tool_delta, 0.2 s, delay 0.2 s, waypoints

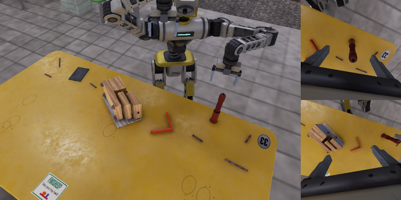R 60 503 907, 0 100 0, 100 0 -1, 110. L 387 730 821, 0 100 0, 94 0 -35, 110. Base. Camera 1008, 0 73 68, 100 0 0

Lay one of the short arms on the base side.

R505490500500500503500 L490490500500499503500 B527497364
